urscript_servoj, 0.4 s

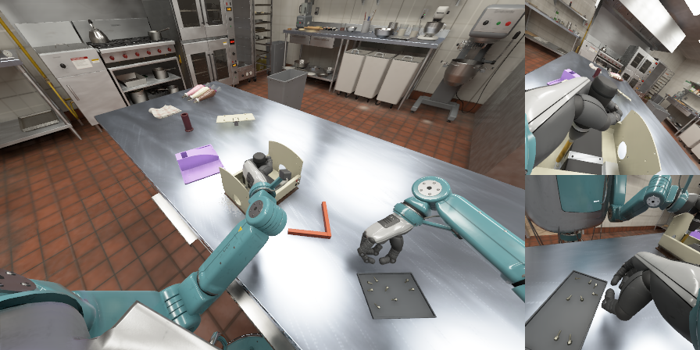R joints 68 31 -63 68 105 -102 -63, 437 -189 39, -48 -15 -87, -31 95 0, 3, tips 18 34 107, 18 60 108, 6 43 74. L joints 19 -1 -29 116 -60 -70 129, 579 167 172, 96 -16 -25, -17 -98 -5, 0, tips 15 -44 122, 21 -47 125, 5 -42 122. Torso joints 230. Base. Head 21 45. Camera 177 30 527, 66 26 -70, 36 -93 0
servoj([1.1875, 0.5459, -1.1014, 1.1871, 1.8370, -1.7862, -1.1028]) # right
rq_move(248) # right
set_thumb([0.018, 0.034, 0.107]) # right
set_index([0.018, 0.060, 0.108]) # right
set_middle([0.006, 0.043, 0.074]) # right
servoj([0.3314, -0.0227, -0.5006, 2.0200, -1.0548, -1.2236, 2.2449]) # left
rq_move(255) # left
set_thumb([0.015, -0.044, 0.122]) # left
set_index([0.021, -0.047, 0.125]) # left
set_middle([0.005, -0.042, 0.122]) # left
set_torso([0.230])
set_base([0.000, 0.000, 0.0000])
set_head([0.3696, 0.7786])

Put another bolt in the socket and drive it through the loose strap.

servoj([1.1869, 0.5456, -1.1017, 1.1856, 1.8365, -1.7858, -1.1042]) # right
servoj([0.4563, 0.0397, -0.5738, 2.0887, -0.9654, -1.4038, 2.1800]) # left
set_thumb([0.029, -0.075, 0.104]) # left
set_index([0.017, -0.013, 0.101]) # left
set_middle([0.005, -0.035, 0.117]) # left
set_head([0.3676, 0.7788])
